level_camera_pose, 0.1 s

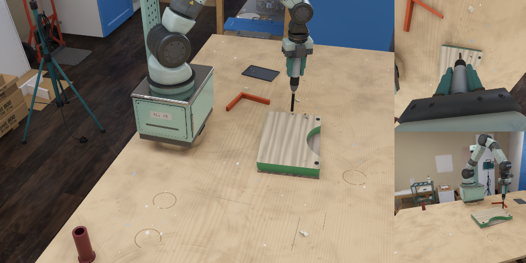R 310 763 1397, 1 100 0, 99 -1 11, 32. Camera 1749, -3 58 81, 100 5 0
R577691599501600500599499511032

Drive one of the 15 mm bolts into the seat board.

R568688591501600500600499505000
